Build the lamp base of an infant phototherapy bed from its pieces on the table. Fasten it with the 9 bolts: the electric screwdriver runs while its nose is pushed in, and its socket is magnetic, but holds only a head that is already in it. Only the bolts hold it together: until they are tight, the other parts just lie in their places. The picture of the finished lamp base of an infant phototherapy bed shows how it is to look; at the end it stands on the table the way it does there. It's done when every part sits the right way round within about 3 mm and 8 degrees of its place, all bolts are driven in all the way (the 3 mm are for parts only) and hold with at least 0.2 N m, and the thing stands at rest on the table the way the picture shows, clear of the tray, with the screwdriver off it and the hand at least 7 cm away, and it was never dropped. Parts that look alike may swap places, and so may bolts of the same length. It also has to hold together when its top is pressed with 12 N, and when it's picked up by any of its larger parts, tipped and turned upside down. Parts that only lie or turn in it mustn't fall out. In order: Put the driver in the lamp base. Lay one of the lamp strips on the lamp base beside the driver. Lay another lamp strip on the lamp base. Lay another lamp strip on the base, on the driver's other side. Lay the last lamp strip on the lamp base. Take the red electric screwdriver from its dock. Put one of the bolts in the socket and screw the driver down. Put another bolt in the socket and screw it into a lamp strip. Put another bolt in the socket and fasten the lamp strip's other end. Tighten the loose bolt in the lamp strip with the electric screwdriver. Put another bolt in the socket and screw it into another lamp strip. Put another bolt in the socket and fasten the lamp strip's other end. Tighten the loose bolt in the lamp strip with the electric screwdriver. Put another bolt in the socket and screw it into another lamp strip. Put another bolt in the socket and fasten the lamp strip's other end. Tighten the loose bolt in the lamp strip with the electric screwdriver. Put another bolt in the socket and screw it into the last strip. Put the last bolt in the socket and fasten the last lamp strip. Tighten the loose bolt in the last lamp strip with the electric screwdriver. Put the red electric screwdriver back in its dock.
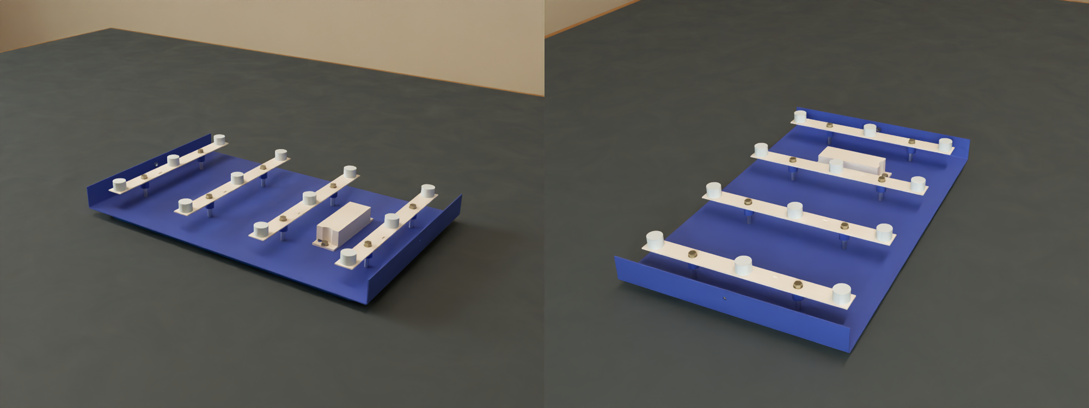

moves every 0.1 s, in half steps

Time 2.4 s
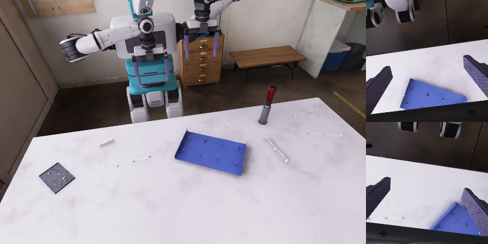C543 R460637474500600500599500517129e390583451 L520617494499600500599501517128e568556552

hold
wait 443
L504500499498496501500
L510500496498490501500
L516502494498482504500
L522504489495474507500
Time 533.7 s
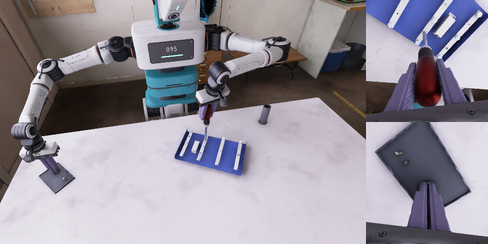C543 R347701387500600501402500481002e350609458 L522657426489596524410501457034e593591450

hold
hold
R500500500
R500492500 L500494500
R503480500 L500490500
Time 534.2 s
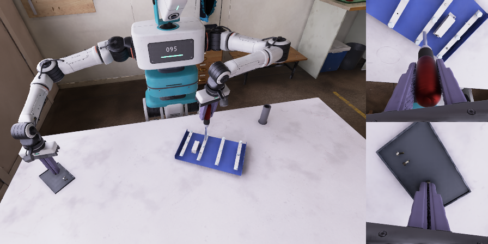C543 R347700387500600501402500481002e350609458 L522656426489596525410501457034e593591450

R506466500499498498500 L500484500
R518460500498494494500 L499480496500498500500
R543464500496488490500 L492478485500496500500
R567474497496484483500 L488480474500492500500
R585486497493478477500 L484488461499486498500
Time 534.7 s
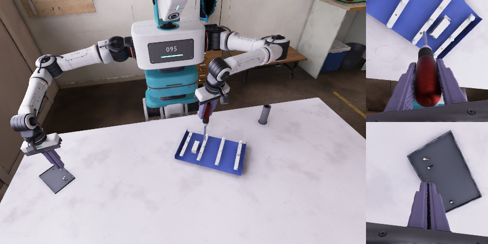C543 R359691387510599498405509471002e349606461 L520651422488596524412501452034e591589449

R599494498492474473500 L481492450499482498500
R605496499492472473500 L478494445500480500500
R606496497492472473500 L478496445498480501500
R606494497491474471500 L481500450498482501500
R605492496488474471500 L484500463498486501500
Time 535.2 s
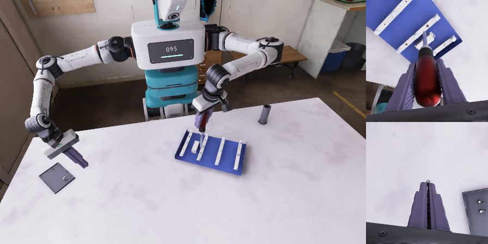C543 R389689386537593495421528446002e349607461 L514651407483596522422501438034e583589443

R605492499485474473500 L489500478499492498500
R606492500485476473500 L494500490499496498500
R604492497482478473500 L499500496
R602494496479478473500
R602494496479478473500
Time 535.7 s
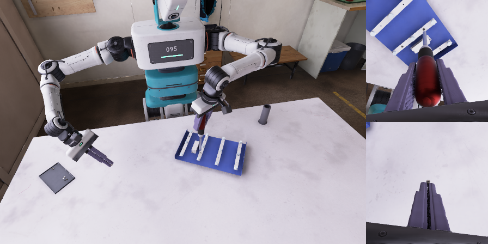C543 R418687386560580492444535425002e350611458 L513651405483596521424501435034e581589441

R605492496479478473500
R605492499479478473500
R603492500478480474500
R601490500476482473500
R599490498475484474500e520536480
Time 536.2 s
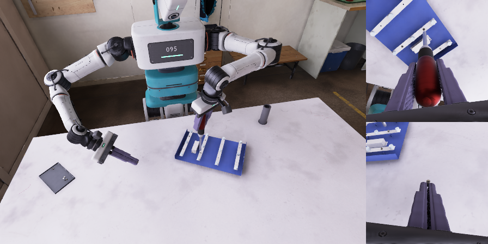C543 R447685386580560491469528409002e355620453 L513651405483596521424501435034e581589441

R599490498473486476500
R599486498472488474500
R598486497472488474500
R595488497473488476500
R588490497475490477500
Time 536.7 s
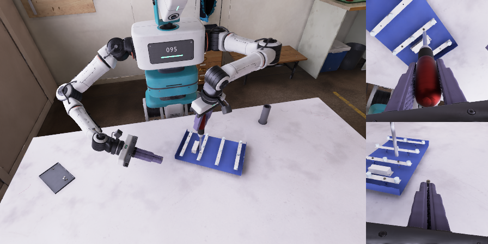C543 R475682385593536490486509401002e364635448 L513651405483596521424501435034e581589441

R572492501479492482500
R549494502485494486500
R528496502491496492500
R513498502
hold
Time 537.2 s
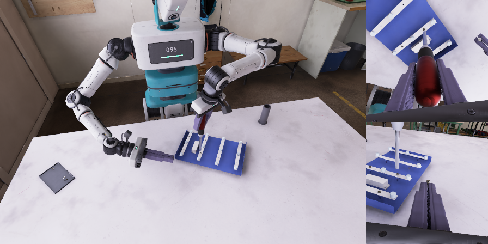C543 R485681386596526491490499400002e372644447 L513651405483596521424501435034e581589441

hold
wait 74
L500502500
L502506499
L503510497
L503512497
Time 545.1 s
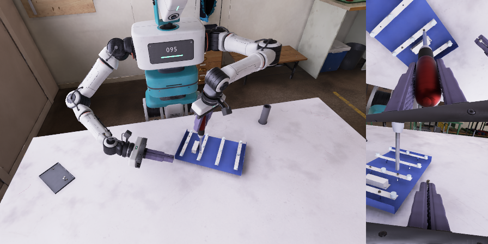C543 R485681386596527491490500400002e372644447 L514653405483596521424501435034e581590441

L502512499
L500510500
L500510500
L501508502
L503506500
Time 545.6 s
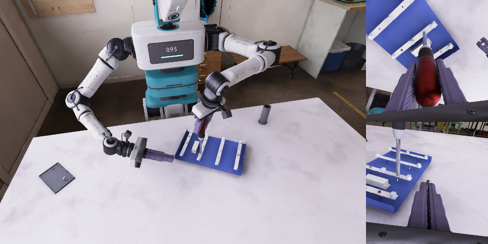C543 R485681386596526491490500400002e372644447 L514655405483596521424500435034e581591441

L503510497
L502514496
L503514497
L503512497
L504512499
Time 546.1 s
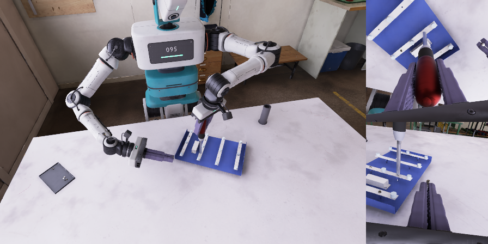C543 R485680386596526491490499400002e372644447 L514656404482596521424500436034e581592441

hold
hold
hold
L503508497
hold
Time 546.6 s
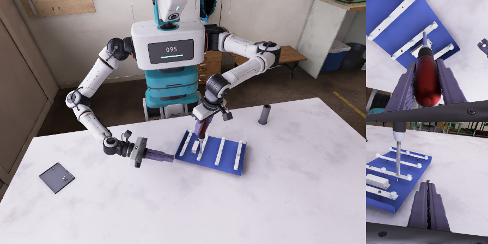C543 R485681386596526491490500400002e372644447 L514657404483596522424501436034e581592441

hold
L503510497
hold
hold
hold
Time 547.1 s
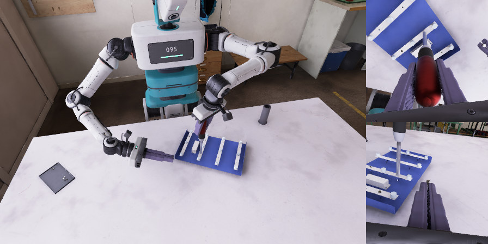C543 R485680386596526491490499400002e372644447 L514657404483596522424501436034e581592441

hold
hold
hold
hold
hold
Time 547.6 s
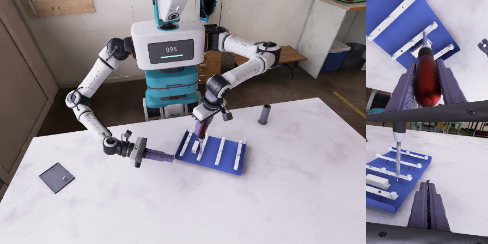C543 R485680386596526491490499400002e372644447 L514657404483596522424501436034e581593441

hold
hold
hold
hold
hold
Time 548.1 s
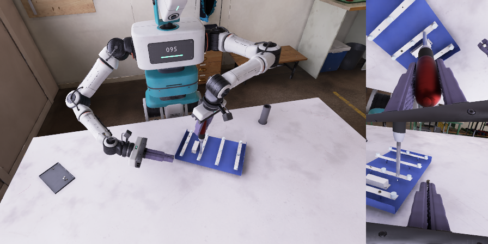C543 R485680386596526491490499400002e372644447 L514657404482596522424501435034e581593441

hold
hold
hold
L503506497
L502504499
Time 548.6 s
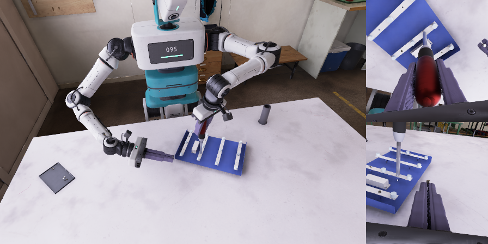C543 R485680386596526491490499400002e372644447 L514657404482596522424501436034e581593441

L502502499
L501498502
L501496502
L500496503
hold
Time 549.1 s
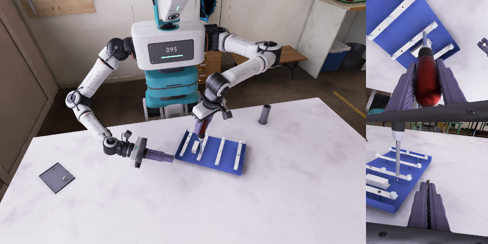C543 R485681386596526491490500400002e372644447 L514657405483596520424500435034e582592442

hold
hold
hold
hold
hold
hold
hold
hold
hold
hold
R500500500
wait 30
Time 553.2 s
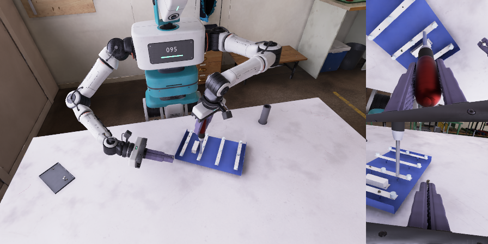C543 R485681386596527491490500400002e372644447 L514657405483596520424500435034e582592442

hold
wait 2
L500494500
L500492500
L499486498
L492478497
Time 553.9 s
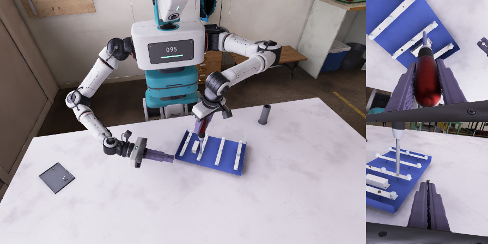C543 R485681386596527491490500400002e372644447 L514655405483596521424500435034e581591441

L481466490
L463456482500502500500
L448450471
L435450462500504500500
L426452458
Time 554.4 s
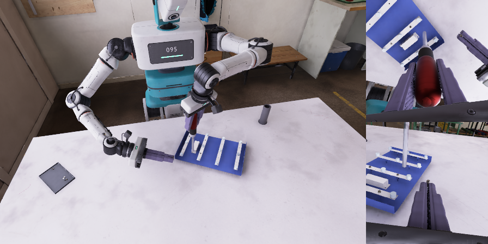C543 R485681386596527491490500400002e372644447 L505645399483596522423501436034e568586436

L423454458498504501500
L427460462
L441474469497502500500
L455486476
L473496487
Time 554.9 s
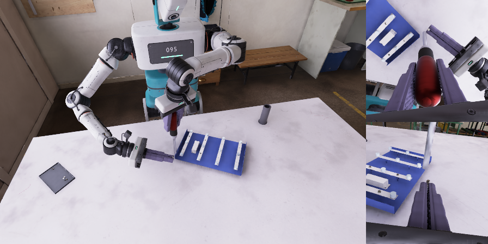C543 R485681386596527491490500400002e372644447 L485635389484596522421501439034e543582431

L489502496
L497502500
hold
hold
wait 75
L500500500
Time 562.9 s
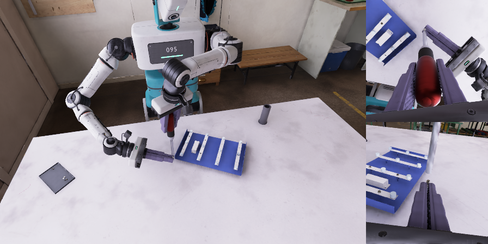C543 R485681386596526491490500400002e372644447 L483635388484596521421500439034e541582431

L502504499
L502508499
L502510499
L502510499
L502510499
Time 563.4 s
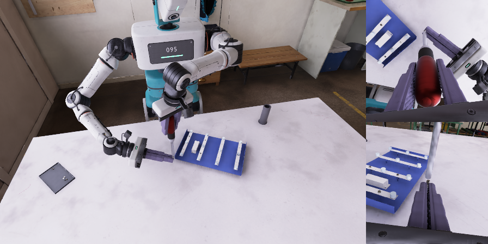C543 R485681386596527491490500400002e372644447 L484638388484596521421500439034e542584431

L502508499
L500506500
L500504500
L500502500
L500500500
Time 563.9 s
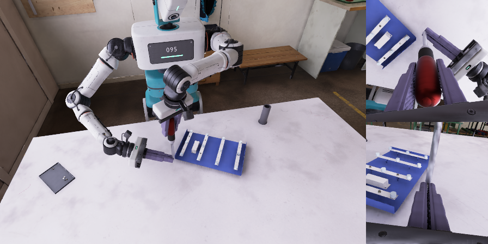C543 R485681386596527491490500400002e372644447 L484640388484596521421500439034e542585431

L500500500
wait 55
R500500500500500500515
R500500500500500500510
hold
hold
hold
hold
hold
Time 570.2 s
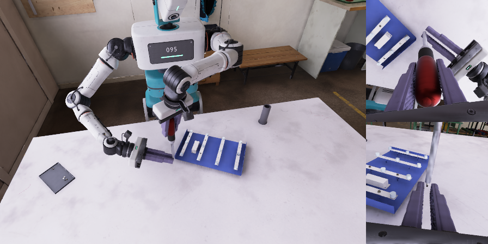C543 R485681386596527491490500400012e372644447 L484640388484596521421500439034e542585431

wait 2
R494500502
R487502503 L500496500
R470504502503500503500 L501492502500502500500
R452506502504500507503 L504490502
R430506505505502514500 L513492502500504500500
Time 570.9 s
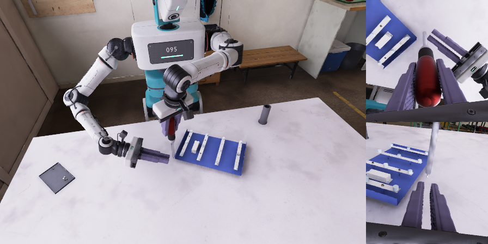C543 R478682386595529491490501400012e368641449 L484639388484596522420500440034e542584431

R414508508507504520500 L525496505500506500500
R405508506508504525500 L541500507500510500500
R400508505511502528503 L555502511500514500500
R396510503511502528495 L562504513500516500500
R396510503511504528500e472442517 L566506514500518500500
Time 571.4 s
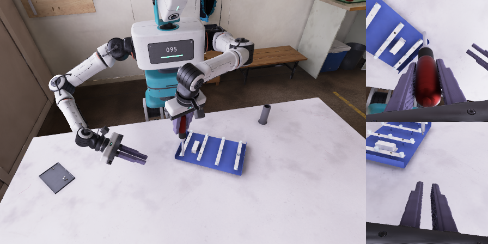C543 R451684387585552491486506401015e356625454 L496640390487596523414500449034e553584432

R393510506511504528500 L567506513502518499500
R392508507511504528500 L566506512502516499500
R395510507509504529500 L566506512500516500500
R396508506509506529500 L566506512500516500500
R396508506509506529500 L564506513502518499500
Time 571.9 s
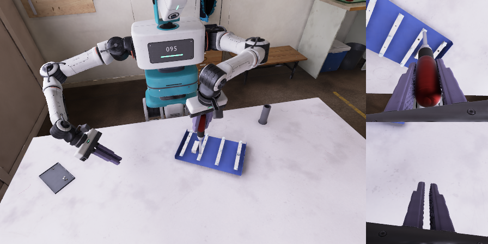C543 R421686389567574493478511403010e350613460 L515642394490597524407500463034e568586436

R393508506508506527500 L562506513502518499500
R393508506508506527500 L562504513500516500500
R393510506508506530500 L564506513500516500500
R393508506508506530500 L556512512503514500500
R393504506507508529500 L542518511503510500500
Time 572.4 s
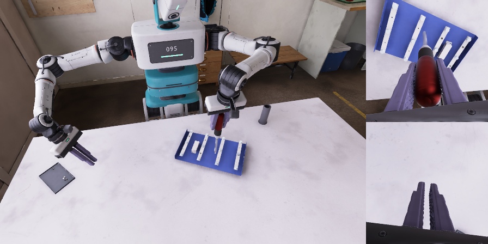C543 R391689390544590495469510405010e348607464 L532645397494596526402500479034e579587441

R390502505507508529500 L525522507500508500500
R389502504507508529500 L512522505
R389504501504508529500 L503518503
R389504504504508529500 L500514503
R393504506505508527500
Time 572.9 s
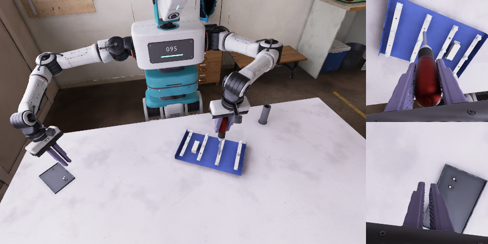C543 R360690391518598497460505409010e347605465 L535651399495596526402500482034e582590442

R402508506505508527500 L500500500
R420516506504506523500
R443522505503504519500
R467524502
R487520501501500504500
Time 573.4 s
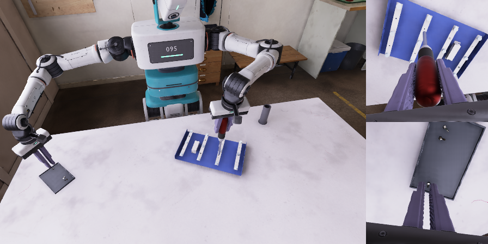C543 R341693392501600500455500411010e348606463 L535651399495596526402500482034e582590442

R496512501
hold
hold
hold
hold
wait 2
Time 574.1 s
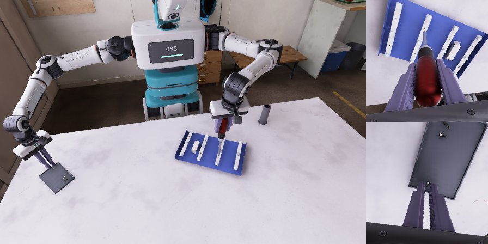C543 R340696392499600500455500411010e348607463 L535651399495596527402500482034e582590442

hold
hold
hold
hold
hold
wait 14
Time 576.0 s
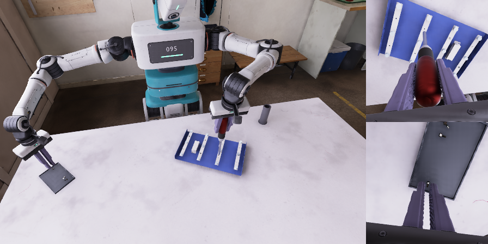C543 R340696392500600500455500411010e348607463 L535651399495596527402500482034e582590442

hold
hold
hold
hold
hold
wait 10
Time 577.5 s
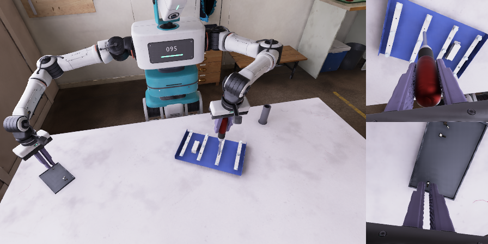C543 R340696392500600500455500411010e348607463 L535651399495596527402500482034e582590442

hold
hold
hold
hold
hold
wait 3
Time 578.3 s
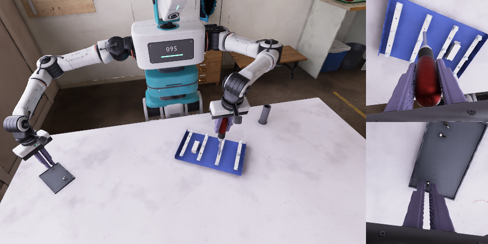C543 R340696392500600500455500411010e348607463 L535651399495596527402500482034e582590442

hold
hold
hold
hold
hold
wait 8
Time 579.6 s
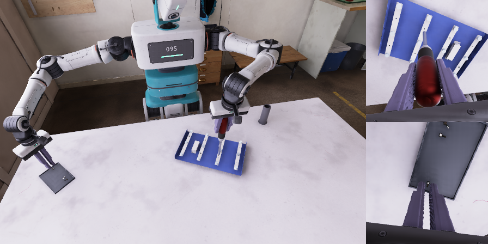C543 R340696392500600500455500411010e348607463 L535651399495596527402500482034e582590442

hold
hold
hold
hold
hold
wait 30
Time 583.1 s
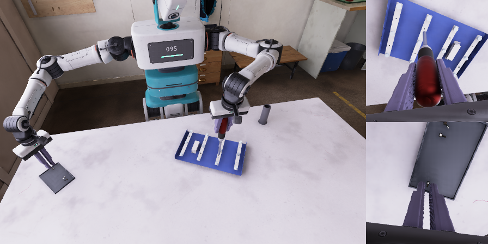C543 R340696392500600500455500411010e348607463 L535651399495596527402500482034e582590442

hold
hold
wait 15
R504502499500502500500 L499500498
R507506496 L499502498
R508510493500502500500 L500506497
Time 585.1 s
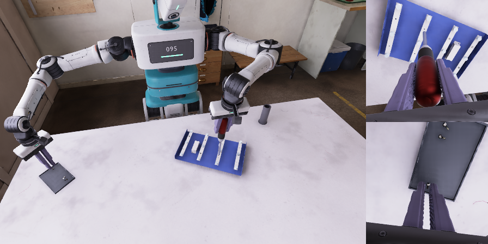C543 R341696391500600500454500411010e348608463 L535651399495596527402500482034e582591442

R508514493500504500500 L499510496
R507516496 L499510496
R503518500 L500508497
R500516500 L500506500
R500510500498500501491 L500506500
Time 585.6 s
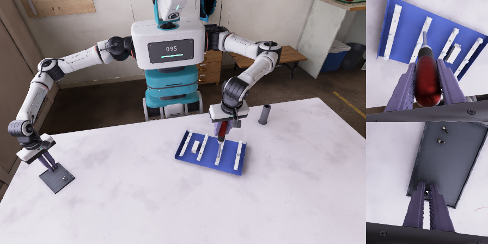C543 R342701390500600501452500412010e349610461 L535654398495596527402500482034e582592442

R500506500
R500504500500500500500 L500502500
hold
hold
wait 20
R500500500
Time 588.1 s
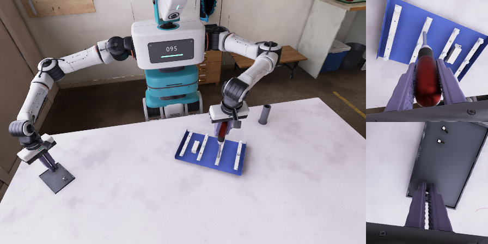C543 R342701390499600500452500412006e349610461 L535655398495596526402500482034e582592442

R502496499 L500500500
R507488496
R514482495 L501500502
R520488493 L501502502
R523498490 L500504500
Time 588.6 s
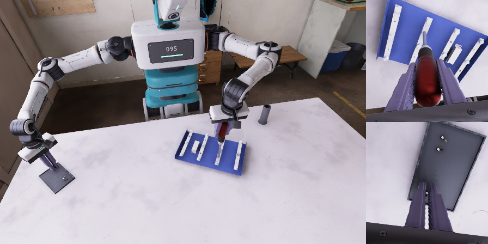C543 R346698389499600500452500412006e349609461 L535656398495596526402500482034e582593442

R520508493 L500502500
R512514495500500500514 L500502500
R504514499500500500504 L500504500
R501510502
hold
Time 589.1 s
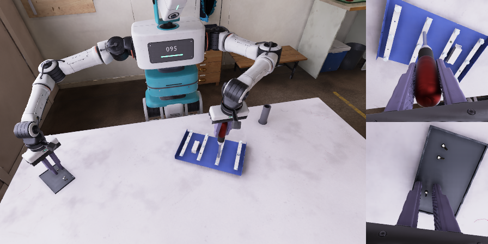C543 R348701388499600500452500412020e350611460 L535656398495596526402500482034e582593442

R500502500
hold
hold
R500500500
R500496500
R497488500
